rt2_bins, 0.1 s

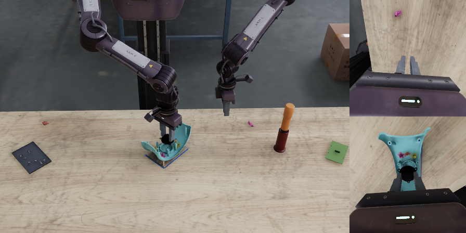R 449 73 93, 1 1 -100, -67 -74 -1, 32. L 334 314 114, 8 5 -100, 100 4 8, 13. Base. Camera 1567 87 1176, -75 1 -66, 1 100 0

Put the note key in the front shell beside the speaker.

0 128 128 128 128 128 128 255 122 142 118 133 129 121 225 128 128 128
